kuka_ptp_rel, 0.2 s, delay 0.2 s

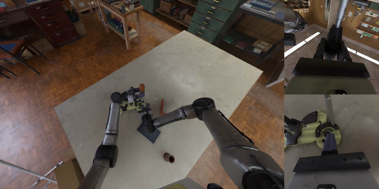R joints 50 29 -106 106 -20 -83 -72, 472 -95 31, 89 -2 -46, -2 -100 0, 0. L joints 25 -8 -17 71 89 -71 98, 536 -106 162, 0 -100 2, 100 0 0, 35. Torso joints 367. Base. Head -16 62. Camera 223 -18 738, 45 -13 -88, -27 -96 0

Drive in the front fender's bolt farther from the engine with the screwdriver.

R: GRIP(0.3)
L: PTP_REL {A1 0.00, A2 0.00, A3 0.04, A4 -0.23, A5 0.07, A6 -0.03, A7 -0.24}
L: GRIP(0.0)
